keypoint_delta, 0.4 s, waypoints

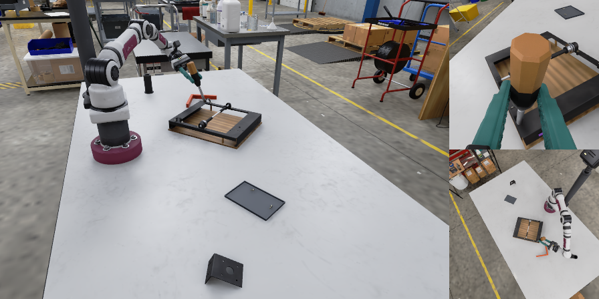R -121 419 1293, 61 38 -69, -79 27 -55, 30. Camera 575, 1 52 86, 100 -1 0

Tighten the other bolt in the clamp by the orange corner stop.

R487502498482497483528484515
